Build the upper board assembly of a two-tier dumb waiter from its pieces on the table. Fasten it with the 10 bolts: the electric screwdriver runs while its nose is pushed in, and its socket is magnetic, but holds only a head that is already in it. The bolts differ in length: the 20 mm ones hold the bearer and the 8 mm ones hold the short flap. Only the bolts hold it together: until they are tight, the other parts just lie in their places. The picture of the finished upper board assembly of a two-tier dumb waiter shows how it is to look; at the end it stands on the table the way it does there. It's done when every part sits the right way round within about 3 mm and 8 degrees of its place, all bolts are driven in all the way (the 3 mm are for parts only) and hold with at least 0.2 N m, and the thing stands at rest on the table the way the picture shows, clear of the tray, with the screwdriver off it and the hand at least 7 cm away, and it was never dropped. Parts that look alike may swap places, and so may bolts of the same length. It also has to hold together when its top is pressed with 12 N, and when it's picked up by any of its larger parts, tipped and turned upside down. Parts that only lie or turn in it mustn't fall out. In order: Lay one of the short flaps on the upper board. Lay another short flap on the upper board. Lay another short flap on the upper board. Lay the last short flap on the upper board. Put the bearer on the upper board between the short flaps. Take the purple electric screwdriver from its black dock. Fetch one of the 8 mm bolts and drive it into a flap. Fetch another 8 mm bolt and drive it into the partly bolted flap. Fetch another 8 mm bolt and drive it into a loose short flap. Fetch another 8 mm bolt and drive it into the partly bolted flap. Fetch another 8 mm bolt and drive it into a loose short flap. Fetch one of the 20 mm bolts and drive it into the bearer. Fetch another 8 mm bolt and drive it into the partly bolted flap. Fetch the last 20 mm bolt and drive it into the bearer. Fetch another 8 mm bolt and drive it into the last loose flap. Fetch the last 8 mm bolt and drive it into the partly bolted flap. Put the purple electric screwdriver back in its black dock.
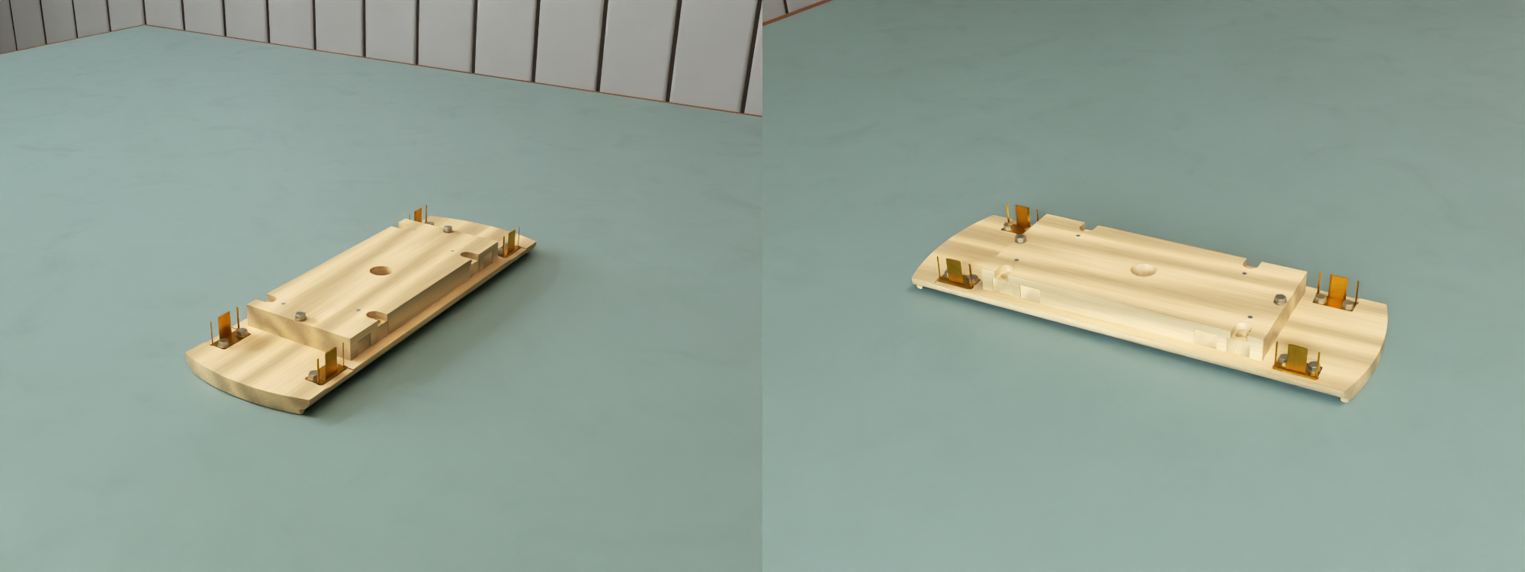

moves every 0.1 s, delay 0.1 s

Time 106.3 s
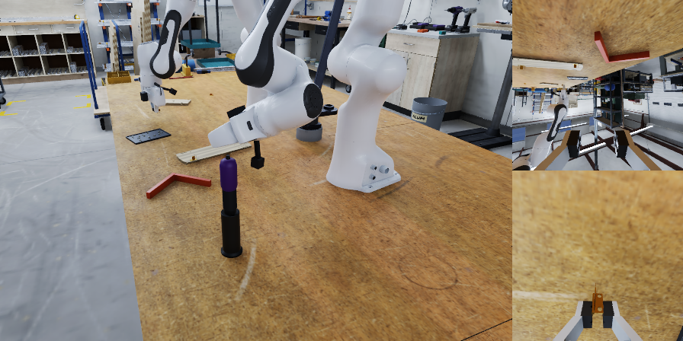C526 R381618648500600500556501417011e453479649 L473585477430547554439499421037e561463491

hold
hold
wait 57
R501499499500501500500 L499499501502500498500
R501497497499502500500 L497498505504500496500
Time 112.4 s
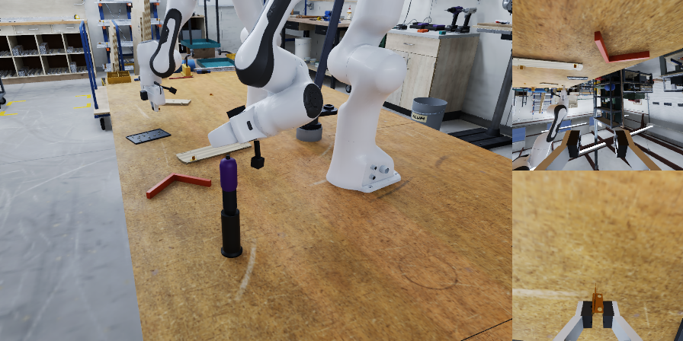C526 R382618648500600500555500417011e453479649 L473585477430547554439501421037e561463491

R504494493498505500500 L493497512508499492500
R510491489497511500500 L489496520513497486500
R517488481495519500500 L486493528518496480480
R525486473492526499500 L483490535521496476500
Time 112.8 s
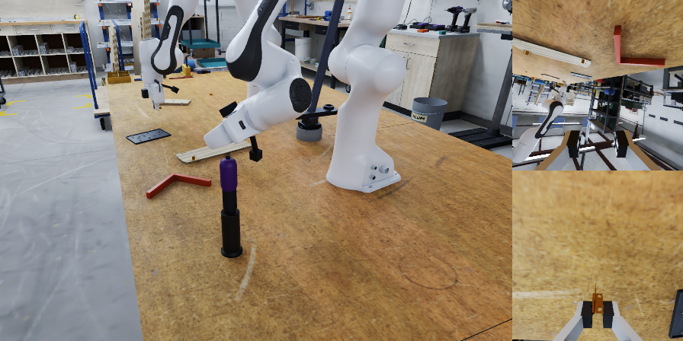C526 R386615643499600495540496408011e458475649 L469583485438550561445528421037e560463492

R529484466490531497500 L480490538523496474500
R530484462489534496500 L480492538523496473500
R528485461489534495500 L479493538521496472500
R524484462489532494500 L478493539520496471500
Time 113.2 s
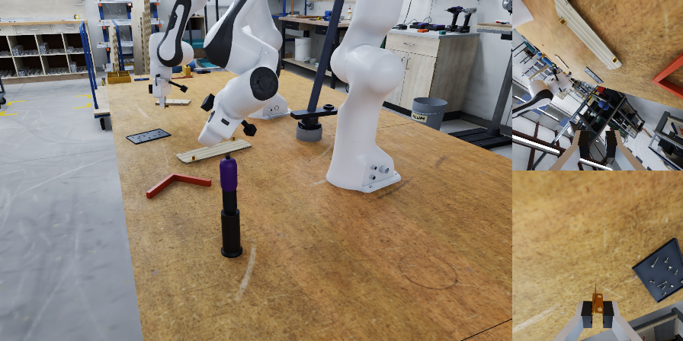C526 R398608627497598480490480402011e469470650 L460579502455550574471570435017e555464493

R523483463489531492500 L479494539519496470500
R524483462488532491500 L481496538519496470500
R525484461488532490500 L482498537518496470500
R524486462488530489500 L484499536516497471500
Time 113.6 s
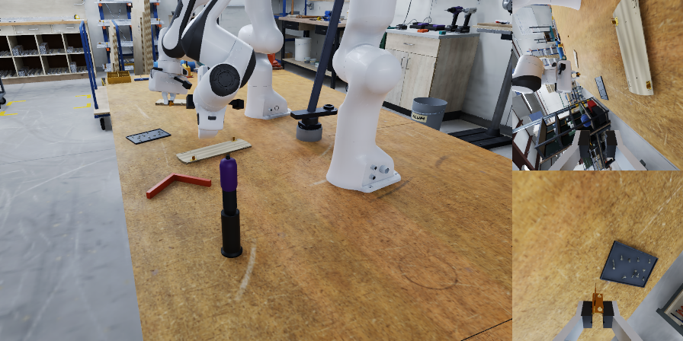C526 R408601611495594466443469424011e478467651 L452577519472545585513590457017e544466494

R523486462488529488500 L484500536515498471500
R525485461487530486500 L483502537515498469500
R526484459487531484500 L481504537514498468500e465515505
R526485460487530483500 L480503538513499468500
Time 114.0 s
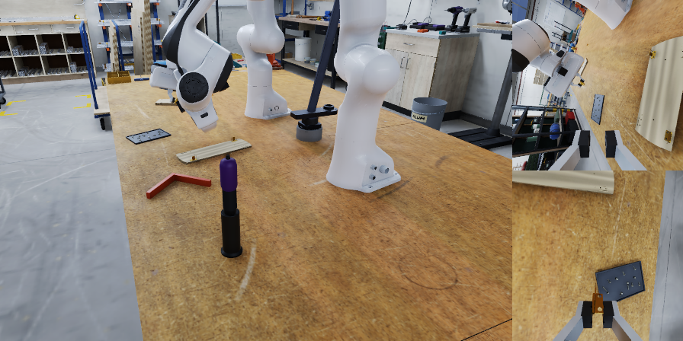C526 R419594594493587451410473466011e485465651 L444578535488535593556580477017e530471495

R524486464488526484500 L480504538513500467500
R521487472490521487500 L481506538512500467500
R515490480492516490500 L481508538511501467500
R510494487494510493500 L479509539511502466500
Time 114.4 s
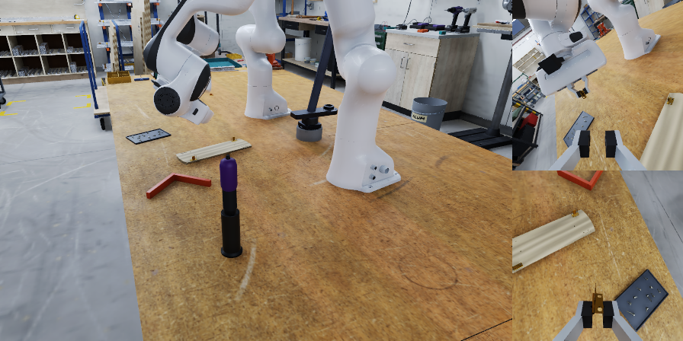C526 R428589581490580441401490502011e490464652 L436580552504521598588545487017e515480497

R505497492497505495500 L481510537510502468500
L484510532508502472500
L487507523506502479500
L491505514504501487500
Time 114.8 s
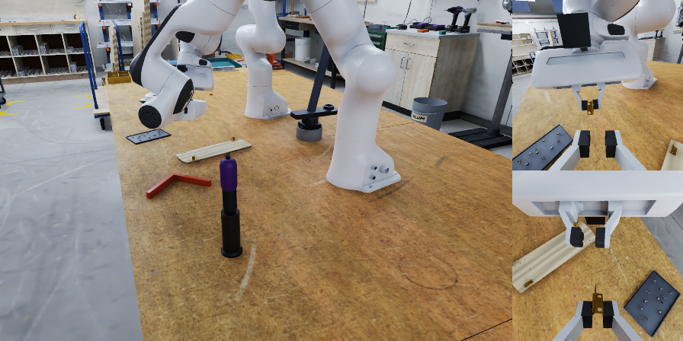C526 R429588579491579439400495507011e490464652 L430584566515506599599505485017e502493500

L495502506502500494500
R500500500 L498501502
hold
hold
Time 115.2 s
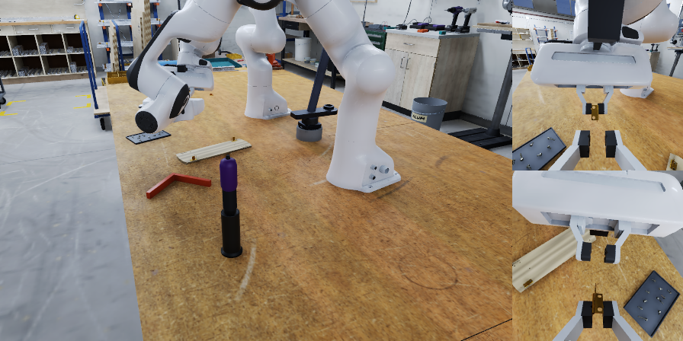C526 R429588579491579439400494507011e490464652 L428585568515504599599500485017e501495500

hold
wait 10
L500500503
L500500507501500499500
L501500511
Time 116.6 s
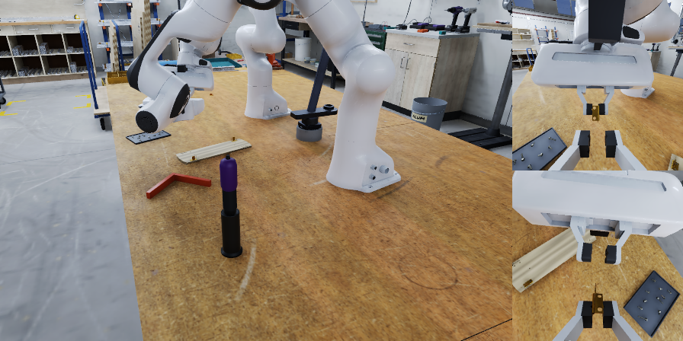C526 R429588579491579439400494507011e490464652 L428585569515503599599500485017e500495500

L501501511
L502500512500499500500
L502500511
L502499509
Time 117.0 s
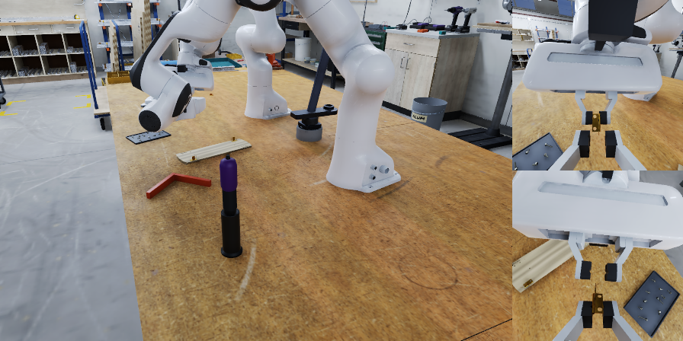C526 R429588579491579439400494507011e490464652 L429585574514503599599499486017e501495502

L501500506
L501500504
hold
L500500501
